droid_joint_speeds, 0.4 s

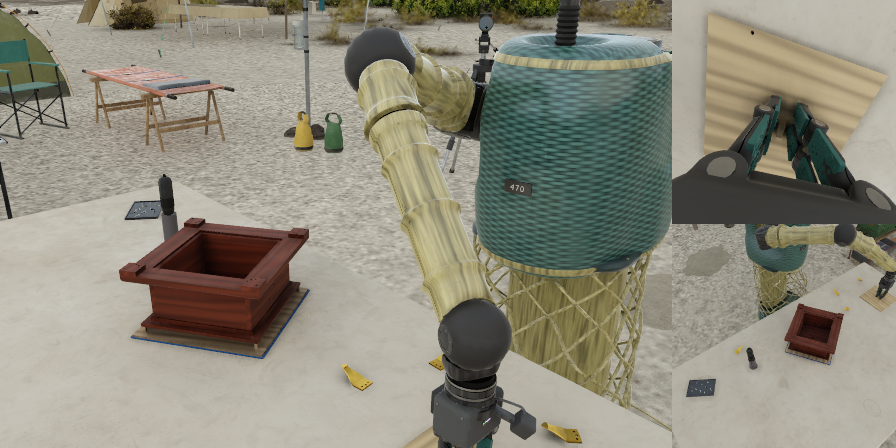R joints 112 -11 42 74 -46 -52 -25, 771 234 23, 1 0 -100, 100 -9 1, 20. Torso joints 574. Base. Camera 1361 551 661, -68 -63 -37, -67 74 -1

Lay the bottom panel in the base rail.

[0.00, 0.00, 0.00, 0.00, 0.00, 0.00, 0.00, 1.00, 0.000, 0.000, 0.000, 0.000]
